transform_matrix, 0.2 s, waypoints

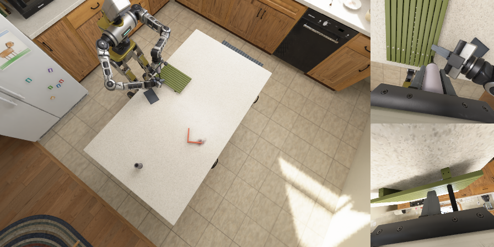R 477 -62 55, 19 80 -57, -97 23 0, 0. L 437 -57 176, -1 0 -100, -7 -100 0, 34. Base. Camera 1066 -690 1364, -13 27 -95, 85 53 4
right matrix: -0.133 -0.972 0.192 0.477 -0.556 0.234 0.798 -0.062 -0.821 -0.001 -0.571 0.055; gripper: 0.000
left matrix: 0.998 -0.068 -0.009 0.437 -0.068 -0.998 -0.004 -0.057 -0.009 0.005 -1.000 0.176; gripper: 0.034
base: 0.000 0.000 0.000

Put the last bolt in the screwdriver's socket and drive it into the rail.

right matrix: -0.133 -0.972 0.192 0.477 -0.555 0.234 0.798 -0.062 -0.821 0.000 -0.571 0.055
left matrix: 0.998 -0.069 -0.006 0.437 -0.069 -0.998 -0.002 -0.057 -0.005 0.003 -1.000 0.172; gripper: 0.024
